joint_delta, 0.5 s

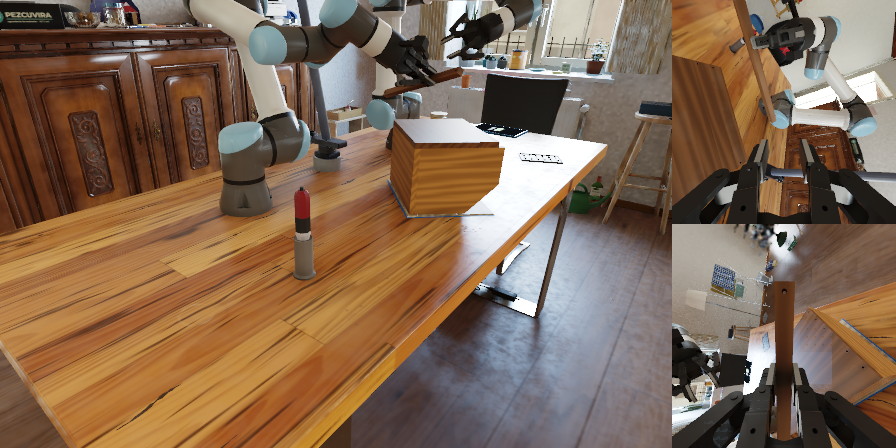R joints -8 -27 132 138 37 18, 449 -143 366, 42 75 -51, 7 -59 -80, 16. L joints 0 -2 93 40 34 -79, 394 84 420, -43 -83 -36, -51 -10 85, 35. Camera 989 -1129 489, -58 69 -43, 76 64 1

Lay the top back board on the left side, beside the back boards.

R593594481939458813484 L457614422161498174500
